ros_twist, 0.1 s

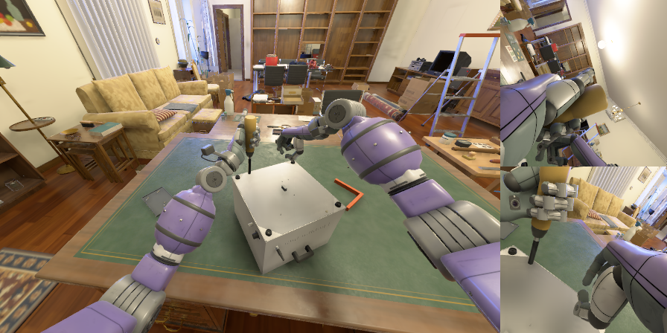R 655 -44 248, -1 21 -98, 74 66 13, 2, tips 18 35 107, 18 59 108, 7 43 74, -10 40 66. L 634 20 360, 31 -88 35, -94 -33 0, 0, tips 66 -95 79, 21 -31 78, 5 -27 64, -11 -27 55. Base. Head 7 38. Camera 172 11 568, 79 10 -61, 13 -99 0

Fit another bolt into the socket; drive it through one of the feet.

right_twist: {linear: {x: 0.000, y: 0.000, z: 0.000}, angular: {x: 0.00, y: 0.00, z: 0.00}}
right_gripper: {position: 0.001}
right_thumb: {thumb_x: 0.000, thumb_y: 0.000, thumb_z: 0.000}
right_index: {index_x: 0.000, index_y: 0.000, index_z: 0.000}
right_middle: {middle_x: 0.000, middle_y: 0.000, middle_z: 0.000}
right_ring: {ring_x: 0.000, ring_y: 0.000, ring_z: 0.000}
left_twist: {linear: {x: -0.004, y: 0.004, z: 0.018}, angular: {x: 0.00, y: 0.00, z: 0.00}}
left_gripper: {position: 0.000}
left_thumb: {thumb_x: 0.000, thumb_y: 0.000, thumb_z: 0.000}
left_index: {index_x: 0.000, index_y: 0.000, index_z: 0.000}
left_middle: {middle_x: 0.000, middle_y: 0.000, middle_z: 0.000}
left_ring: {ring_x: 0.000, ring_y: 0.000, ring_z: 0.000}
cmd_vel: {linear: {x: 0.000, y: 0.000}, angular: {z: 0.00}}
head: {pan: 0.00, tilt: 0.00}
